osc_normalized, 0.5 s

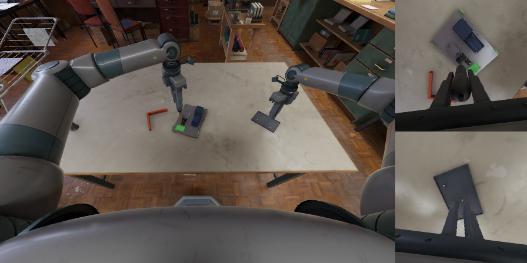R 612 -437 50, -14 2 -99, 34 -94 -7, 14. L 620 94 167, 0 0 -100, -82 -57 0, 34. Base. Head -1 56. Camera 126 -2 647, 55 0 -84, -1 -100 0

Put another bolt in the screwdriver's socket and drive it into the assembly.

[0.015, 0.002, 0.000, 0.045, -0.084, 0.548, 0.79, 0.000, 0.000, 0.000, 0.000, 0.000, 0.000, 0.62, 0.000, 0.000, 0.000, 0.000, 0.000]
